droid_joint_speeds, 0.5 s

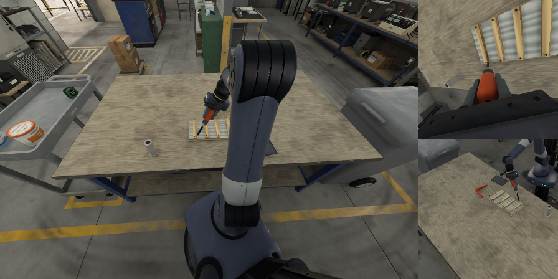R joints 24 28 87 25 69 -16, 488 -96 190, 14 38 -91, -28 -87 -40, 34. Torso joints 430. Base. Camera 9 121 688, 55 -25 -80, -42 -91 0

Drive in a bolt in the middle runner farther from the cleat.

[-0.39, -0.03, -0.16, -0.73, 0.08, 0.68, 0.78, 0.000, 0.000, 0.000, 0.000]
